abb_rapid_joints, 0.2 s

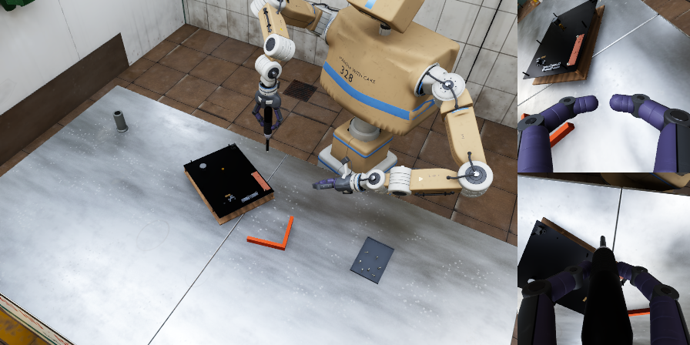R joints 125 8 -116 86 -70 33 54, 428 -125 222, 1 3 -100, -39 92 2, 22, tips 0 -19 145, 0 19 146. L joints 58 55 -80 112 -24 0 120, 407 112 95, 30 -80 -52, -90 -6 -43, 11, tips 0 14 130, 0 -13 131. Torso joints 453. Base. Camera 1196 727 1270, -43 -50 -75, -76 65 0
T_ROB_R: MoveAbsJ [124.7,7.5,-116.0,85.5,-69.6,33.3,54.4], vmax, fine, tool0;
T_ROB_R: g_MoveTo 22.1;
T_ROB_R: Set_thumb [0.0,-19.2,145.0];
T_ROB_R: Set_index [0.0,19.5,146.2];
T_ROB_L: MoveAbsJ [57.7,55.3,-80.4,112.3,-24.2,-0.3,120.0], vmax, fine, tool0;
T_ROB_L: g_MoveTo 10.8;
T_ROB_L: Set_thumb [0.0,14.2,130.2];
T_ROB_L: Set_index [0.0,-13.2,130.7];
Set_torso [453.3];
Set_base [0.0,0.0,0.0];

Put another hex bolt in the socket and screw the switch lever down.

T_ROB_R: MoveAbsJ [124.4,9.9,-117.2,84.5,-70.4,33.1,54.2], vmax, fine, tool0;
T_ROB_R: g_MoveTo 6.9;
T_ROB_R: Set_thumb [0.0,9.3,130.3];
T_ROB_R: Set_index [0.0,-20.9,123.0];
T_ROB_L: MoveAbsJ [66.6,58.7,-81.1,112.0,-37.7,2.0,115.2], vmax, fine, tool0;
T_ROB_L: g_MoveTo 11.0;
T_ROB_L: Set_thumb [0.0,14.3,130.2];
T_ROB_L: Set_index [0.0,-13.2,130.4];
